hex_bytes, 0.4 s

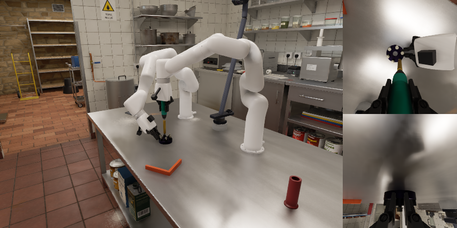R -99 549 1271, 63 73 -25, 37 0 93, 16. L -51 377 1286, 0 100 -1, -84 1 54, 33. Camera 584, -1 31 95, 100 2 0

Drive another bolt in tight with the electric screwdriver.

800800800800800800FFF7C47FC73E7F67E281CFFF
